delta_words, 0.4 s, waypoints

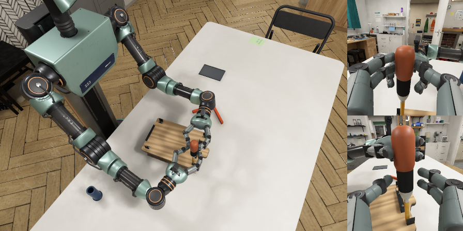R 34 878 400, 61 3 79, 79 -2 -61, 44, tips 0 -31 145, 12 30 147, -12 30 147. L 40 830 412, -31 -3 -95, -95 1 31, 28, tips 0 22 144, 12 -23 146, -12 -23 146. Base. Camera 1088, -4 83 56, 100 5 0

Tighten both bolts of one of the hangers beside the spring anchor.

R up 4 cw 1 open 1t500500500i500500500m500500500 L right 1 up 5 near 1 cw 1 close 15t500469484i500525490m500524491 B500500500
